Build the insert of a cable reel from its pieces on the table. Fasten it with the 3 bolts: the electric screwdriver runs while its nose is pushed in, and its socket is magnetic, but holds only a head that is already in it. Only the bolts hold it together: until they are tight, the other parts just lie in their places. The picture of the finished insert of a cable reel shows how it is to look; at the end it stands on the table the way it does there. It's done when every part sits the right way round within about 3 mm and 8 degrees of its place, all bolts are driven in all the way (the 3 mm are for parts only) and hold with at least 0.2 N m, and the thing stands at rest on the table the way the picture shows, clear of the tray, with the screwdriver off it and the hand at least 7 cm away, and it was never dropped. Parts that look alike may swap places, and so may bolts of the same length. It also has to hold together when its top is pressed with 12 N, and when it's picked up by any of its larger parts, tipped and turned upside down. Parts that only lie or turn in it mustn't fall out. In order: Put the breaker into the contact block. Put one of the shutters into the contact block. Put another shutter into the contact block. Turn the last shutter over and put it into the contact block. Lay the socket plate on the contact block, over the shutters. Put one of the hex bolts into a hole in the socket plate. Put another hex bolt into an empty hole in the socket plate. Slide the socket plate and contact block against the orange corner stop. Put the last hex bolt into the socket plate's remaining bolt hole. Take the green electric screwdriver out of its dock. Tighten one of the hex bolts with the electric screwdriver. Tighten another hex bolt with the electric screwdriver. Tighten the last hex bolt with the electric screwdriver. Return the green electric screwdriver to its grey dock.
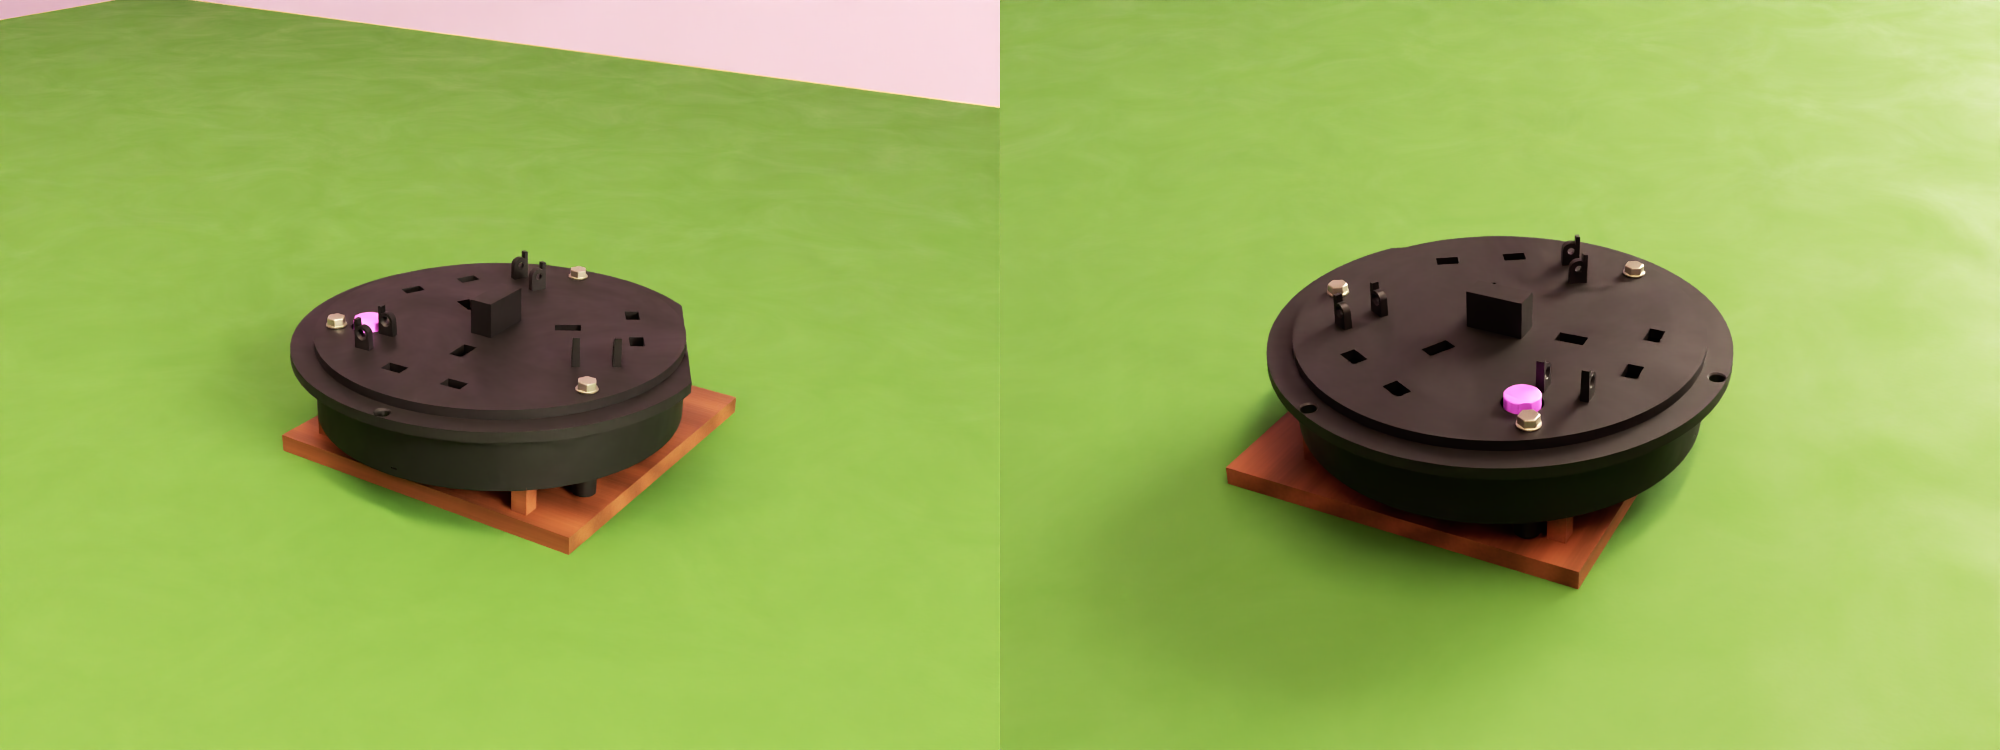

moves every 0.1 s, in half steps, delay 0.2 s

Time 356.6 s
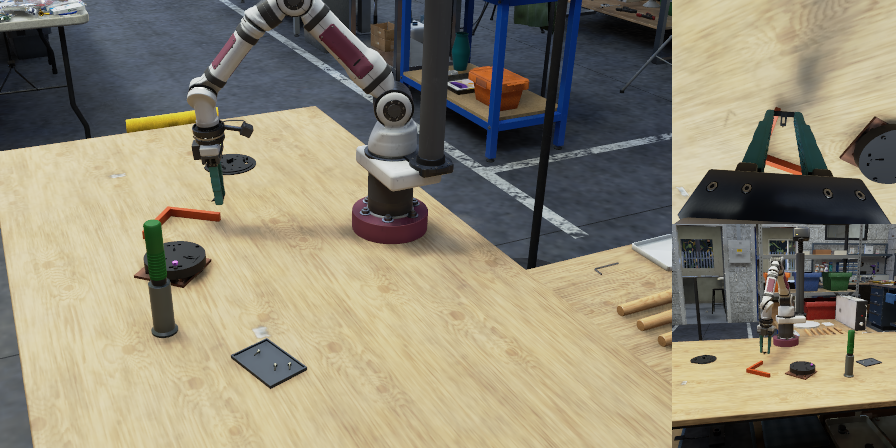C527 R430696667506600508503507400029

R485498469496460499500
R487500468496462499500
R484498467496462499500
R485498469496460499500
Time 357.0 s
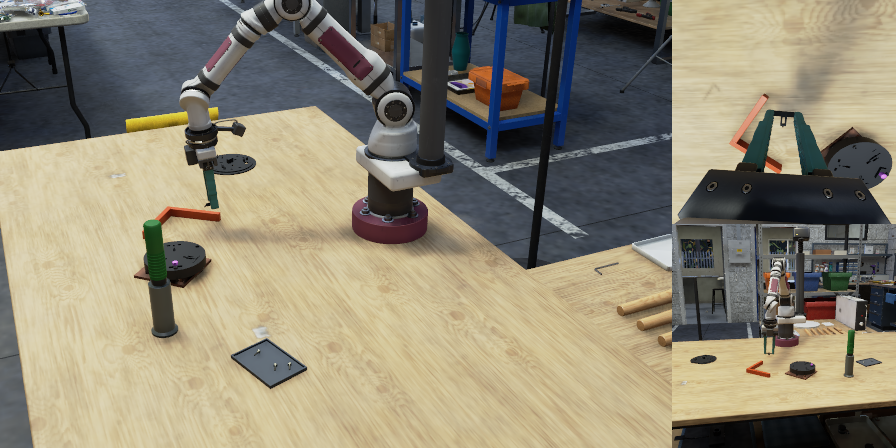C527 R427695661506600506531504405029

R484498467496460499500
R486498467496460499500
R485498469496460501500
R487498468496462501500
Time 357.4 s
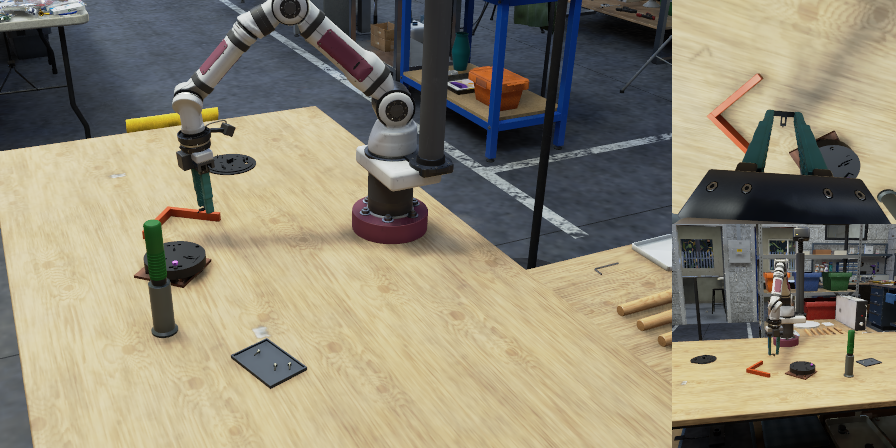C527 R424695654505600506557502418029

R485498469496462499500
R484498467496460499500
R484498467496460501500
R484496467496462501500
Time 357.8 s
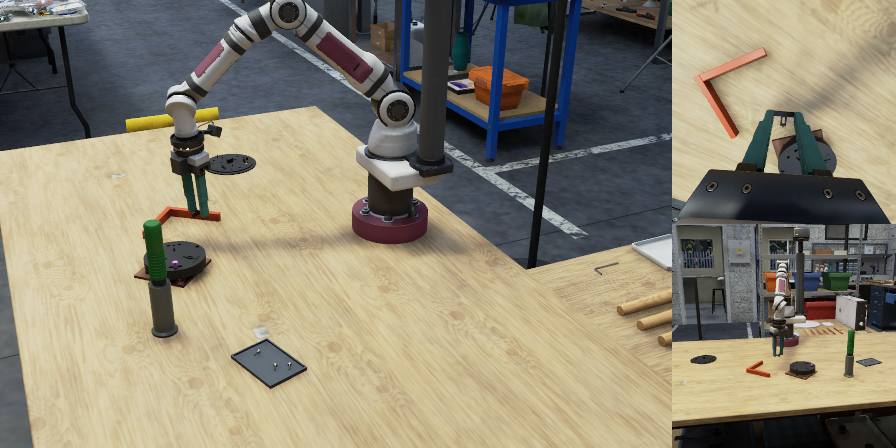C527 R420694647505600504578499437029

R484496467494462502500
R484498467494460502500
R484498467496460501500
R482496468496460501500
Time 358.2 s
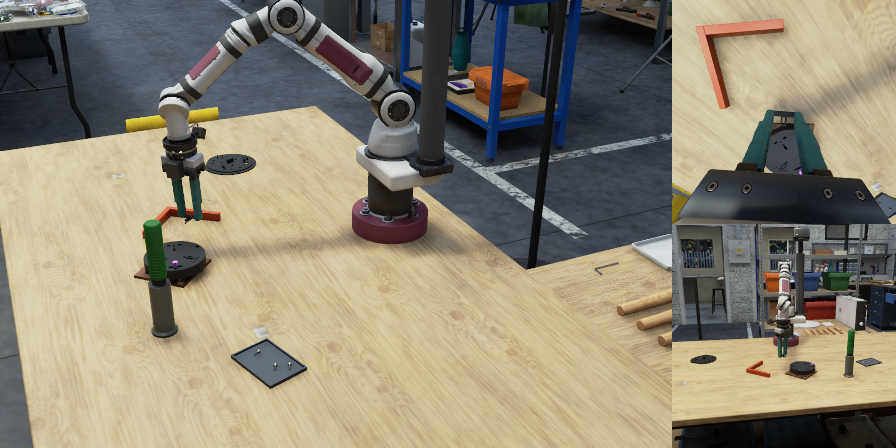C527 R418694641503600503591498458029

R484496467496462501500
R484498465496462501500
R484498465495460504500
R486502467495462504500
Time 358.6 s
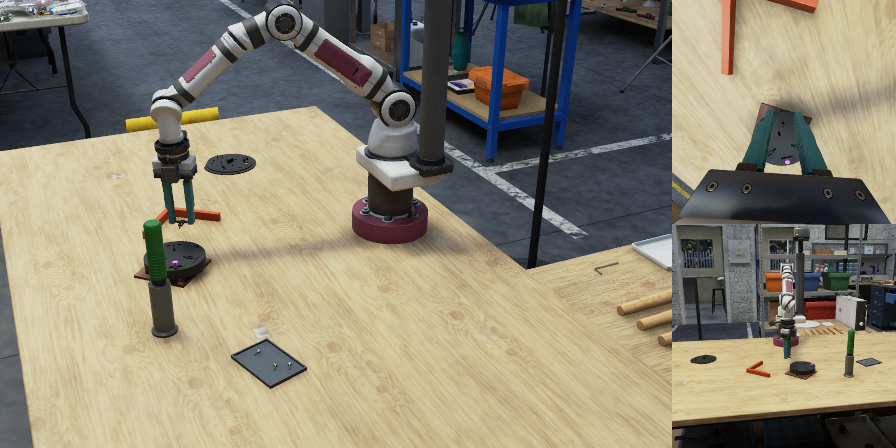C527 R414693633502600501599498489029

R488510472497468503500
R490518480498476501500
R494524487498484501500
R496528493499492502500
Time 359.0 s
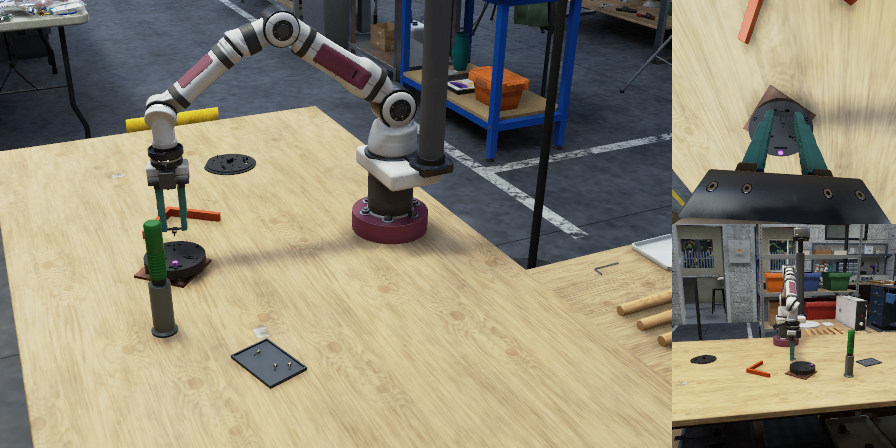C527 R411694627501600500599499514029

R499524498499496502500
R500518500
hold
hold
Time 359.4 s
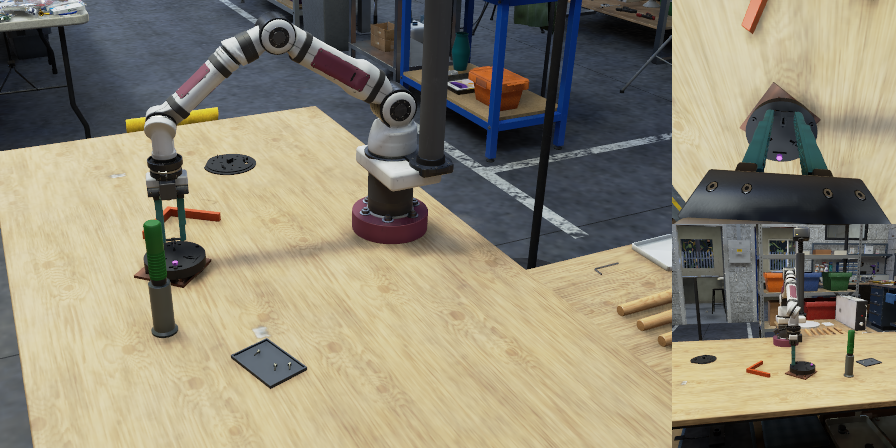C527 R411700626500600499598500520029

hold
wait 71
R500502500498502499500
R500504500496502499500
R500506500
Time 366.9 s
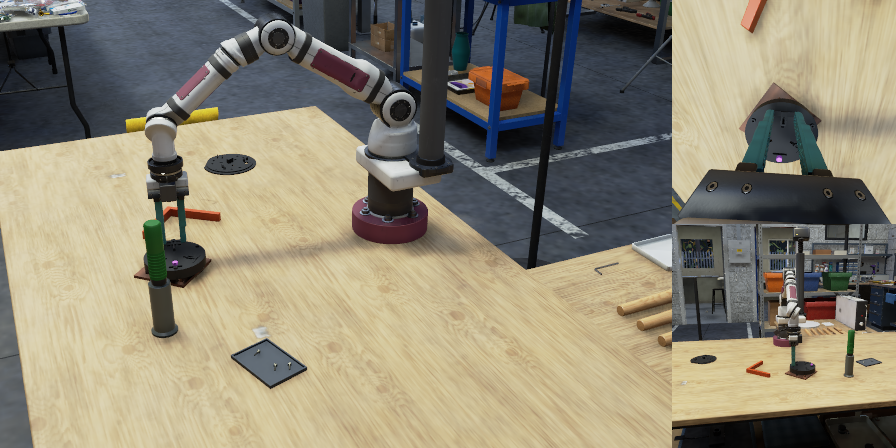C527 R411700626500600499598500520029

R500508500498500501500
R500508500
R500506500
R502504499
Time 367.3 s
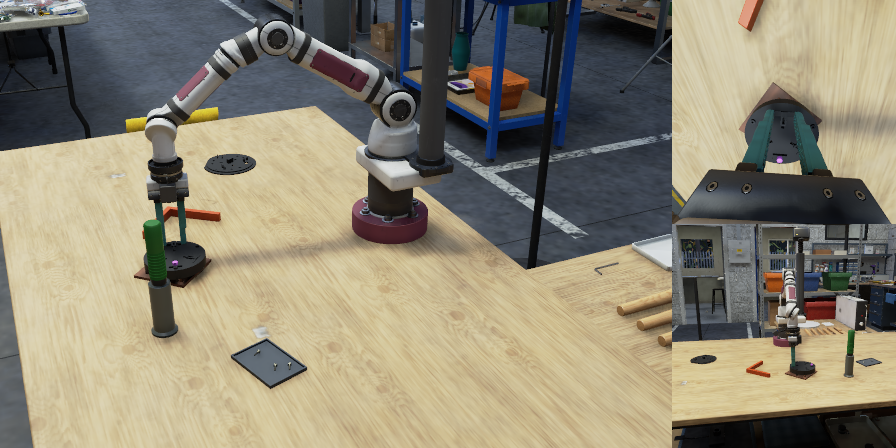C527 R411701626501600496598500519029

R501502498
hold
hold
hold
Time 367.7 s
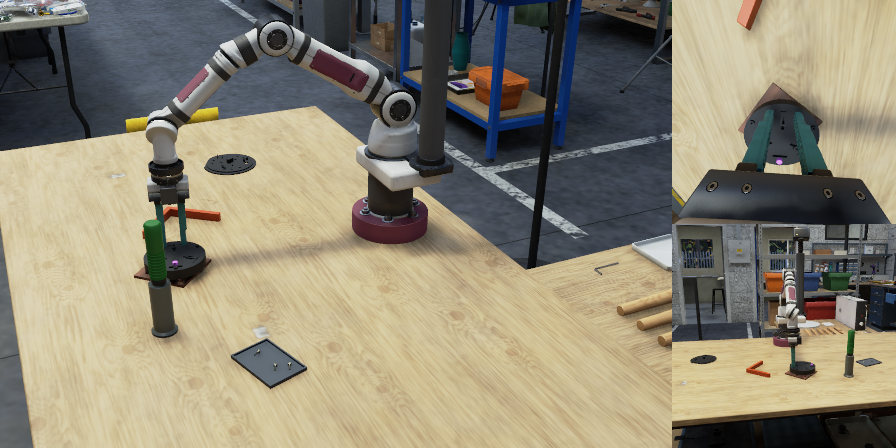C527 R411702625500600496598500519029

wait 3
R500502500498500501514
R500502500498500501506
hold
hold
R500496500
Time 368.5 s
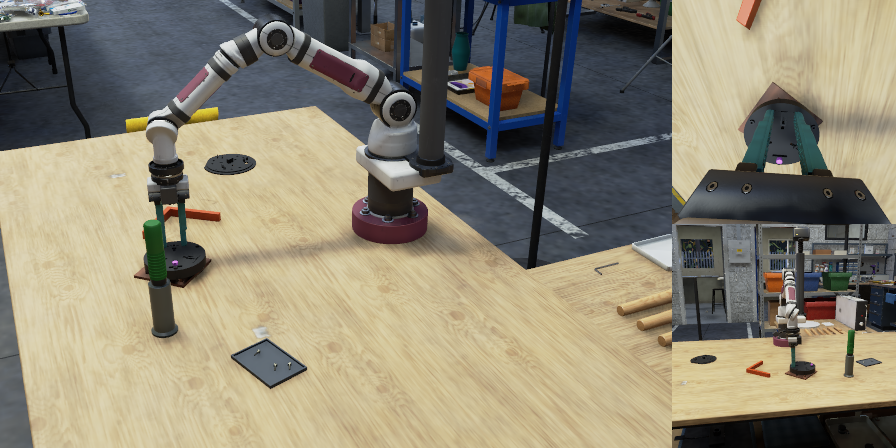C527 R411702625500600496598501519029

R502486499
R500476500
R500474500
R500478500
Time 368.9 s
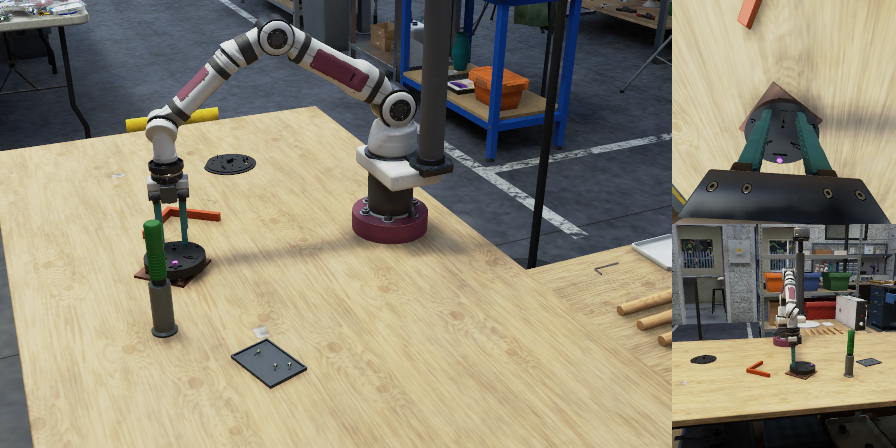C527 R411702625500600496598501519035

hold
hold
hold
hold
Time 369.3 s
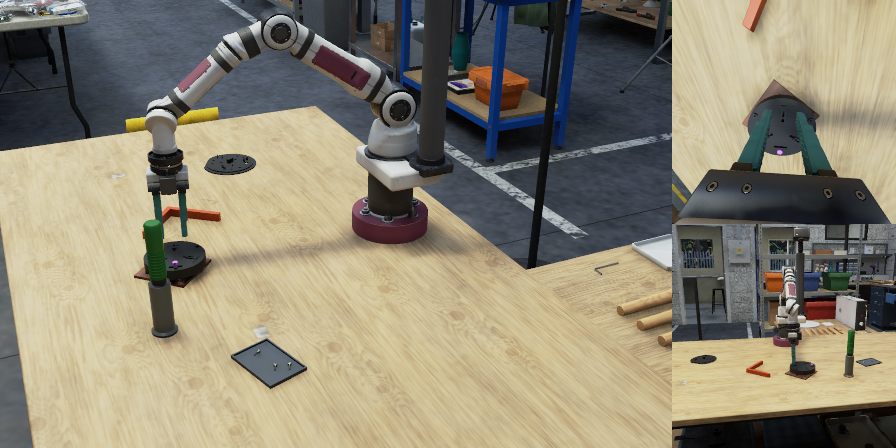C527 R411697625500600496598501519035

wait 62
R500496506500502500500
R503492516501504498500
R504492536501506496500
R506494559502510493495
R509496581504514491500
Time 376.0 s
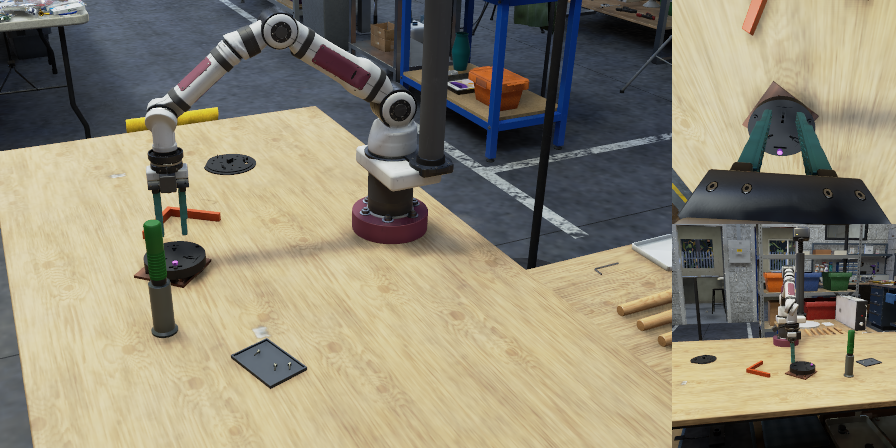C527 R411696627501600496598500518035

R511498597504518491500
R514500606504520491500
R516502612504522491500
R518506613502522491500
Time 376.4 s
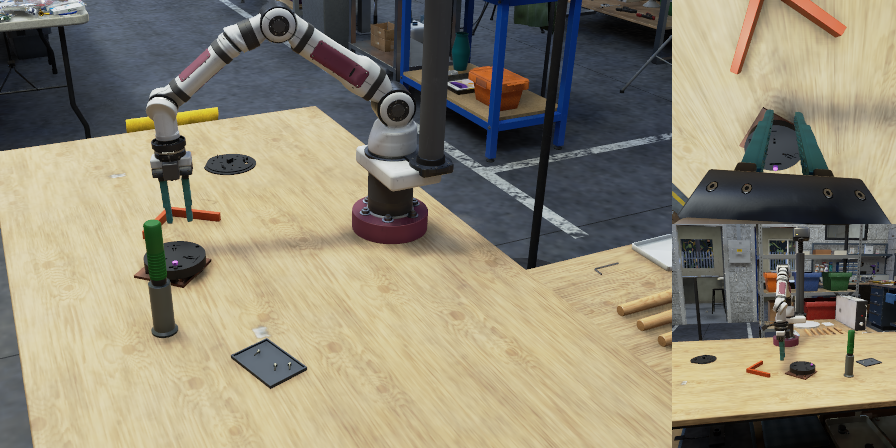C527 R413695642506600497599495509030

R516508614502522491500
R514506613502522491500
R514504613502524493500
R513504611501524496500
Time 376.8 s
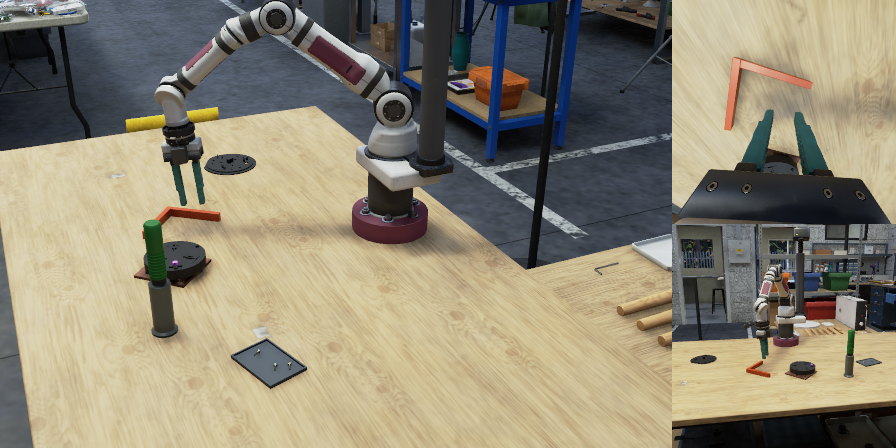C527 R416696665511599495599489493030

R511504609501522498500
R511504609502522499500
R511504611502522501500
R511506611504522501500
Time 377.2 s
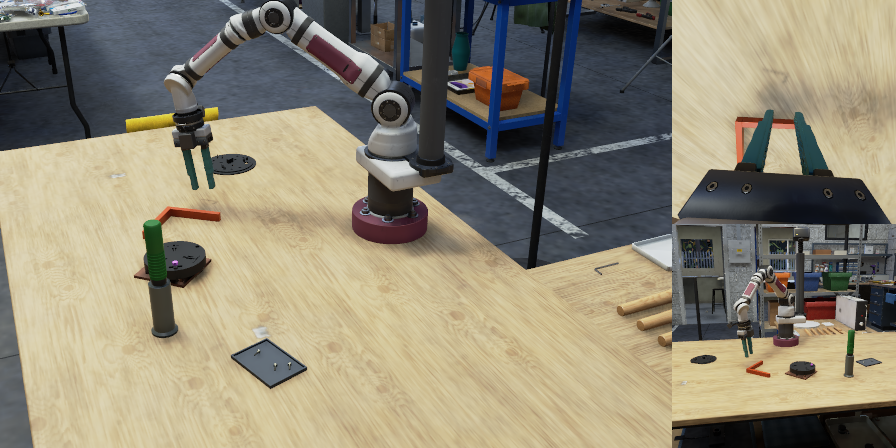C527 R419697688514599493596485477030

R511506611504520501500
R509508612505520503500
R510508614506520505500
R511508611506518507500
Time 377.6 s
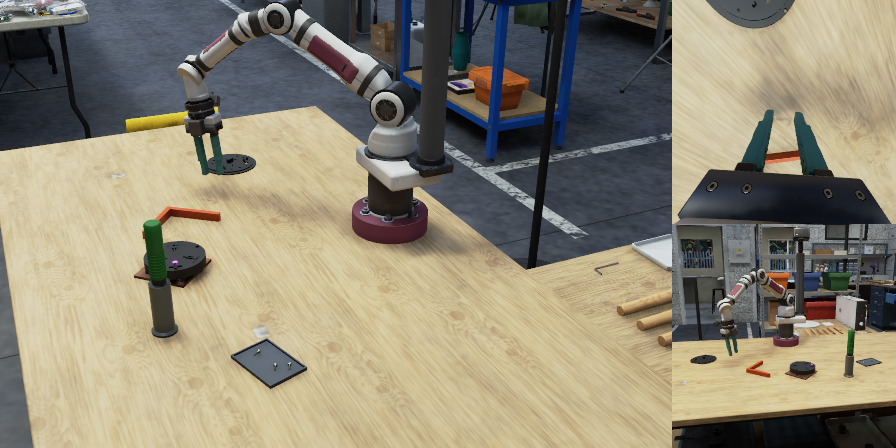C527 R421698711512599491591485462030

R511508609507518509500
R510508607509516508500
R508510602509514508500
R505512584508512506500
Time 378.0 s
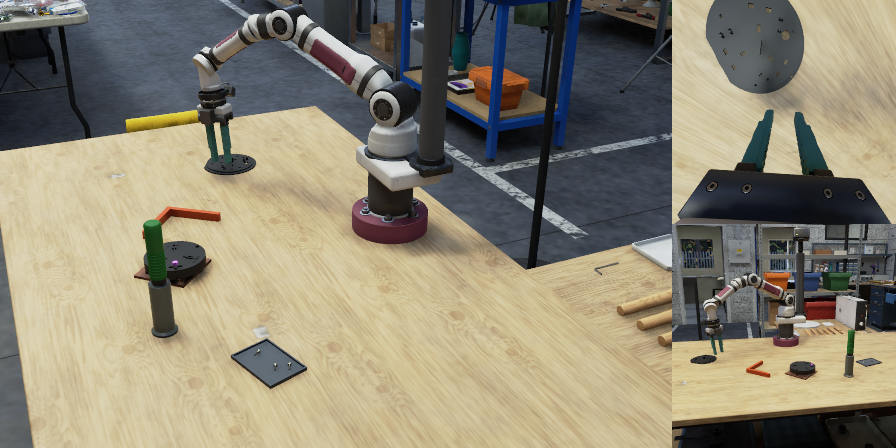C527 R423699734507599492586490449030

R504514563508510506500
R501514539
R500512523
R499506511502500501500
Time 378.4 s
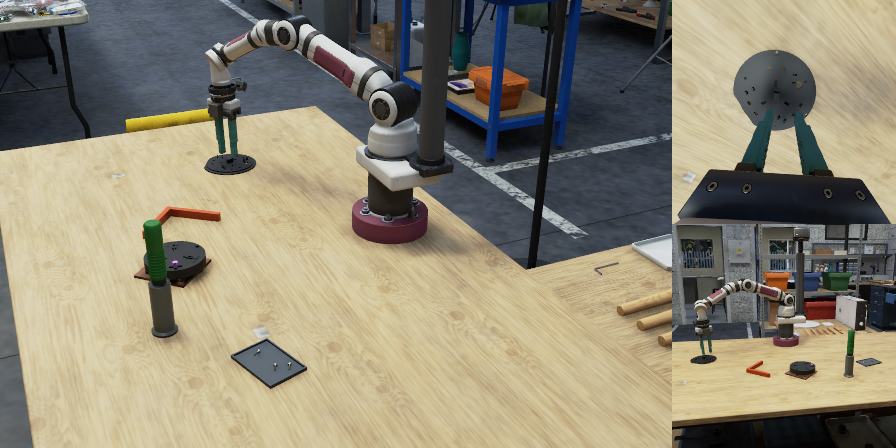C527 R425701751502600496581496442030

hold
R500500500
hold
hold
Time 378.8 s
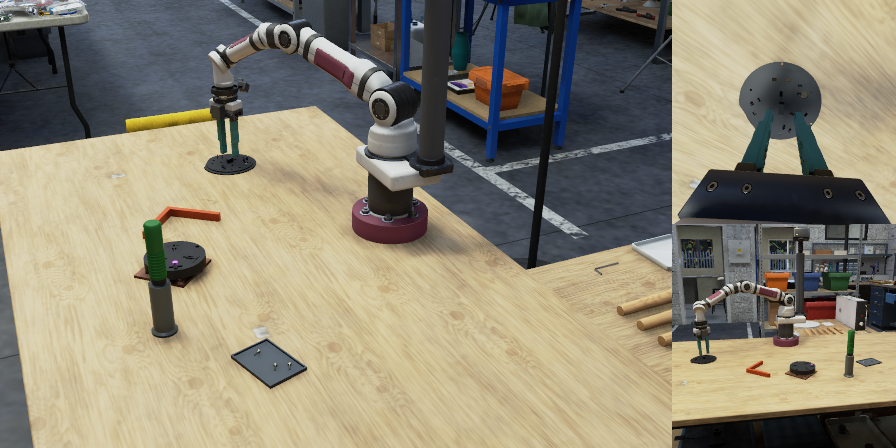C527 R425703754501600498581498441030

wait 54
R500502500
R499506502
R497512505502500501500
R498520507
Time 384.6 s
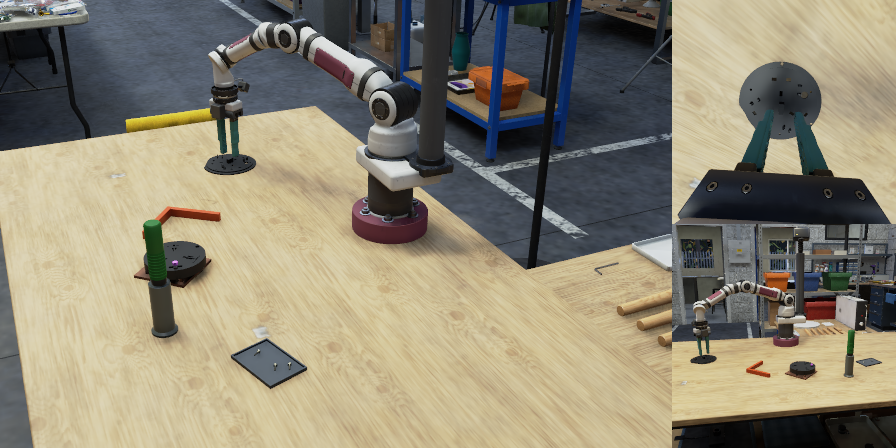C527 R425703754501600498581498441030

R497522505
R499520504
R501516502
R501510502
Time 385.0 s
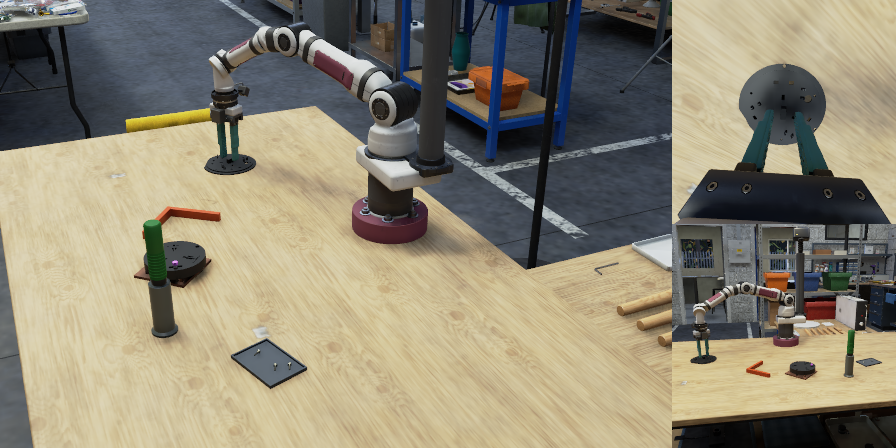C527 R424707755500600499581499441030

R500504500
hold
hold
hold
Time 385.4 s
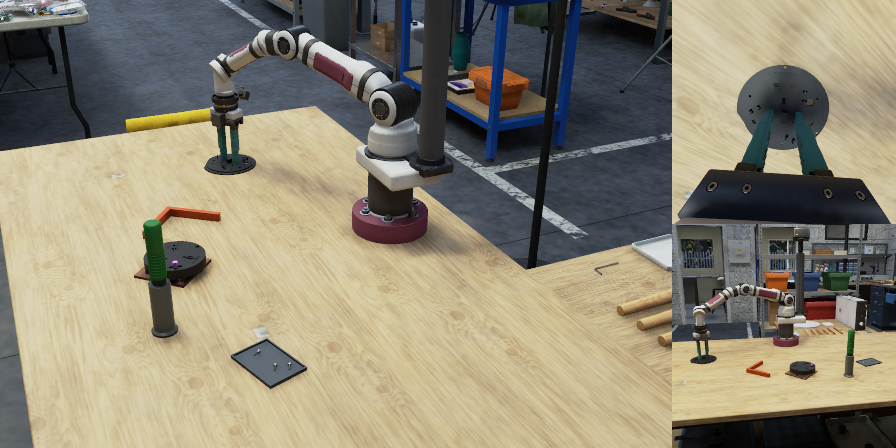C527 R425709755500600499581499441030

R500500500502500499470
hold
hold
hold
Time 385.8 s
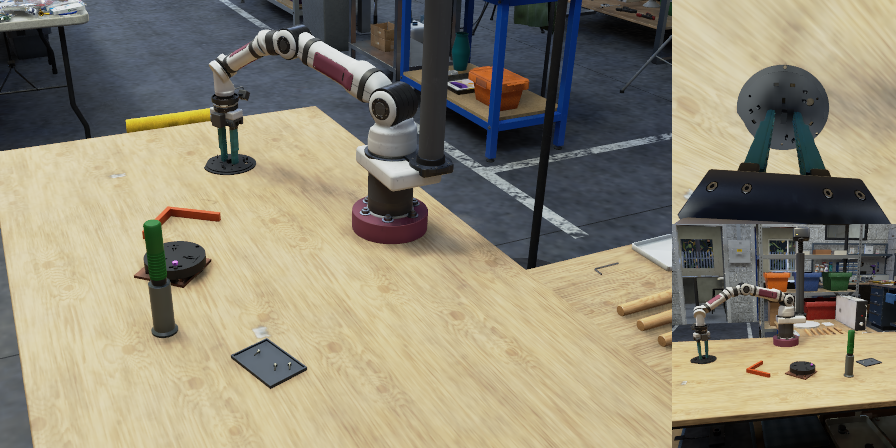C527 R425709755501600500581499441019

hold
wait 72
R500496500
R501488502
R500476500
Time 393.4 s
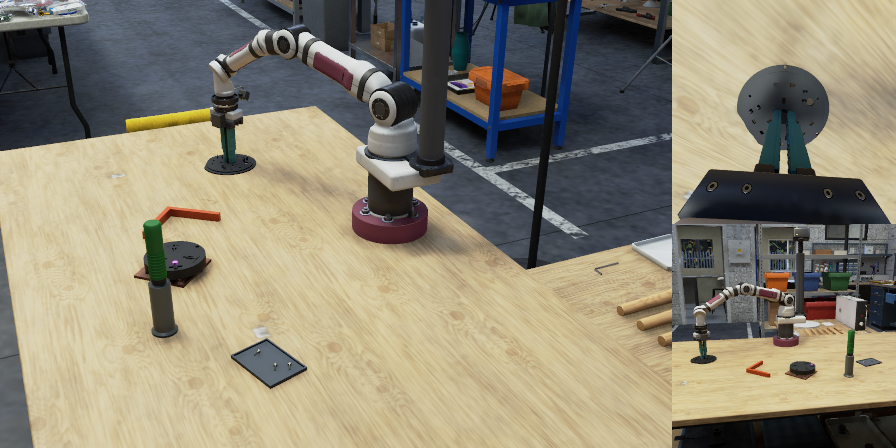C527 R425709755501600500581499441007

R499460496500502500500
R497452484500506500500
R497452461498512499500
R496462435498520499500
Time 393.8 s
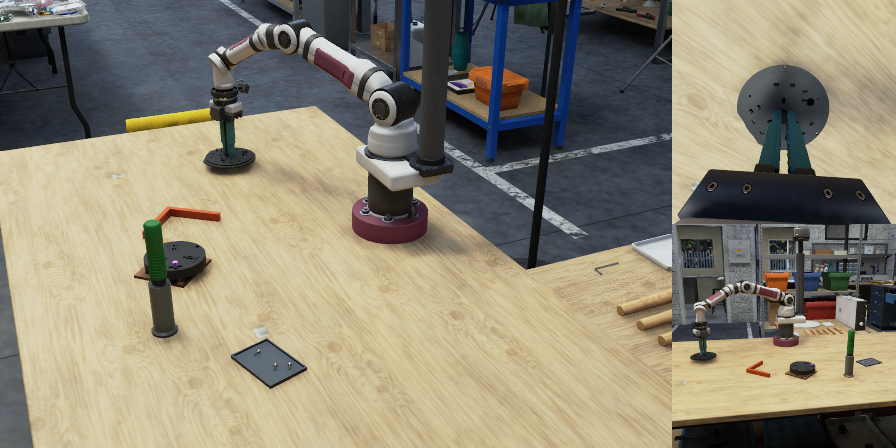C527 R424703755500600500580500440007

R492478409498530499500
R492492392497534497500
R489498382497536497500
R488498379497538497500
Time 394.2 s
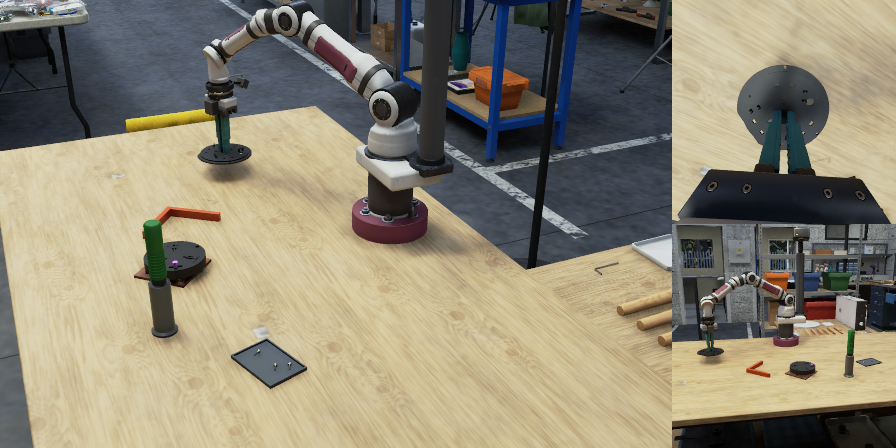C527 R423696740500600500569500428007

R487498377497538497500
R489498376495538497500
R491498376496540499500
R492498377496538499500
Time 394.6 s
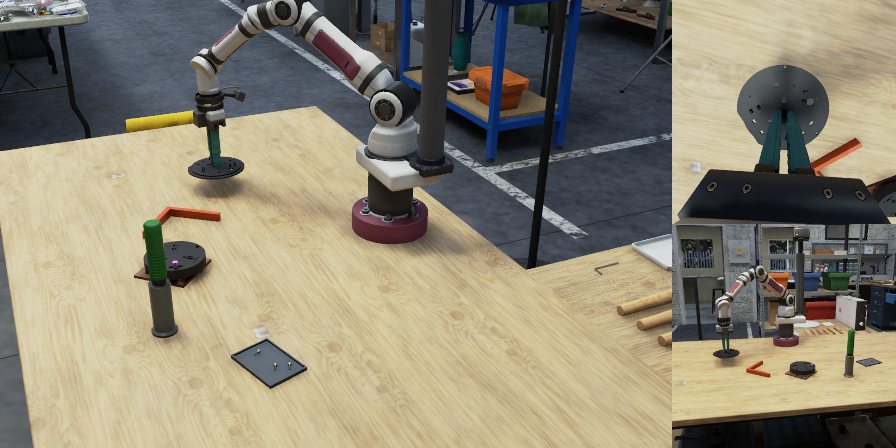C527 R421696715501600499548498412007

R490496380497538497500
R491496382497538497500
R493496381496538499500
R493498381496538499500
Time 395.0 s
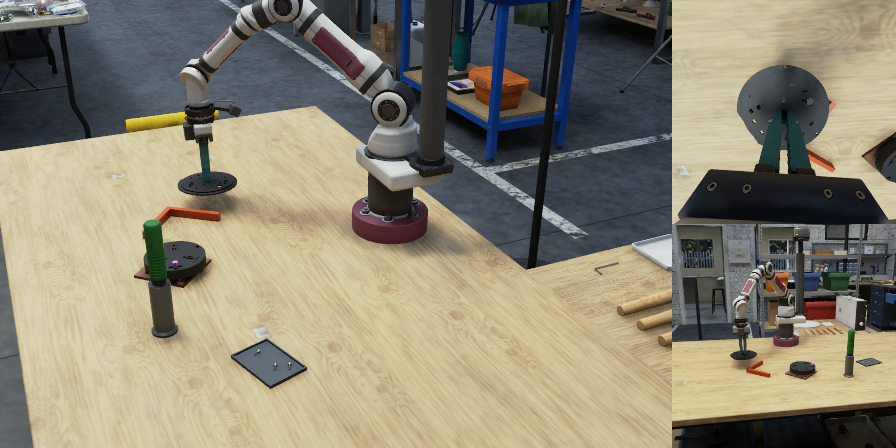C527 R419695691502600498522497402007

R491498382495538497500
R489498382495538497500
R489500381496538499500
R487500383498538499500
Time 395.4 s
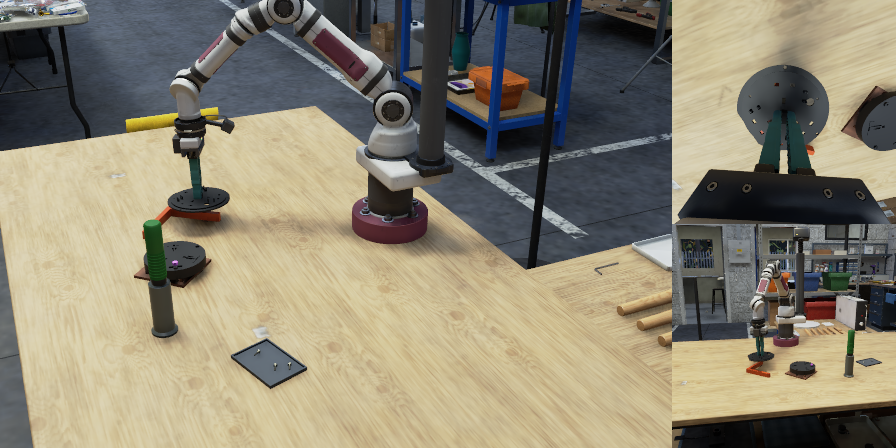C527 R417695667502600496495496400007

R487500396498534499500
R490500413496528499500
R493500440496520499500
R496498464498512501500
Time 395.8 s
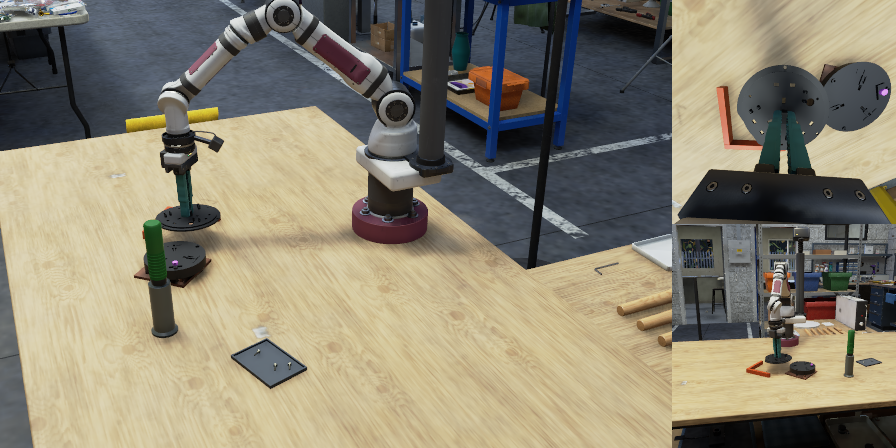C527 R415695644501600495470496405007

R497500484498506501500
R498500494
hold
hold
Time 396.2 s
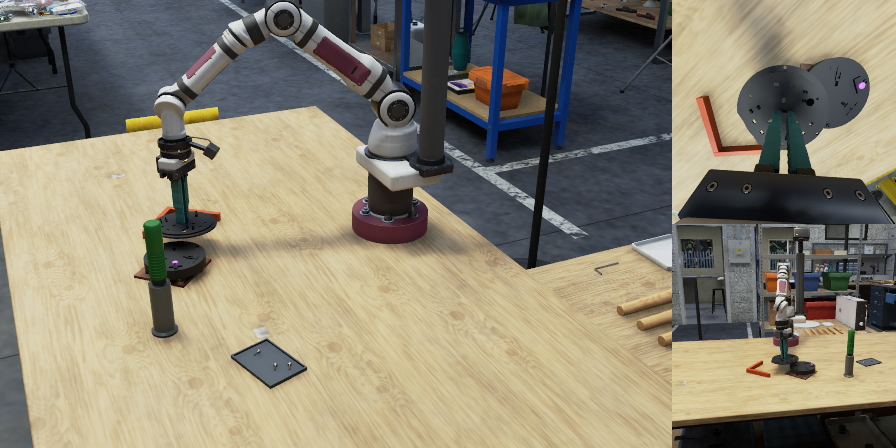C527 R414694638501600493463494407007

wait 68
R499500488
R498500471
R496502451
R495502433
R494502423
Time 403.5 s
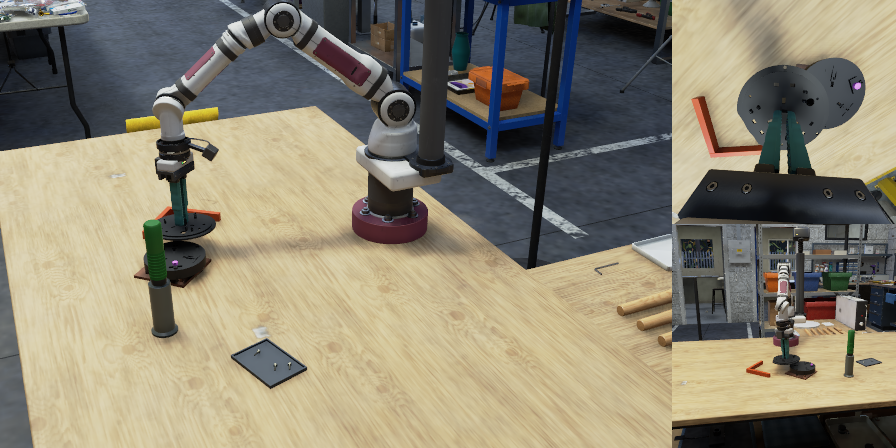C527 R414695635501600493463494407007

R494504423
R497508440
R498516465
R499516484
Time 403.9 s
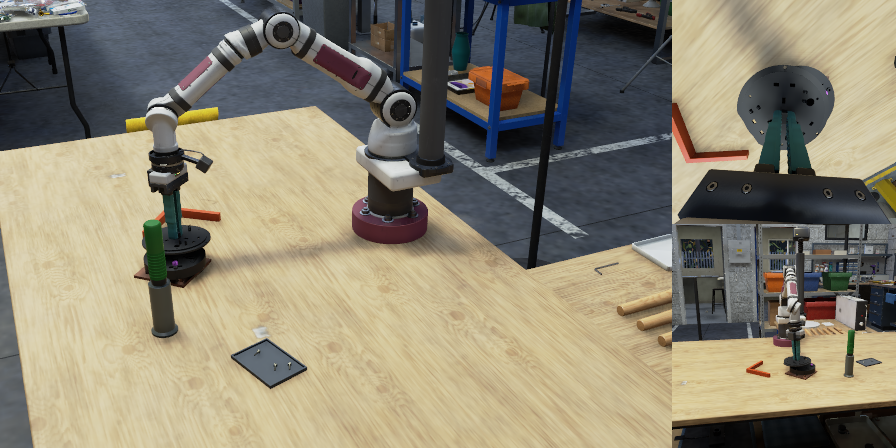C527 R413695620501600494463495407007

R500514494
R500508500
hold
R500502500
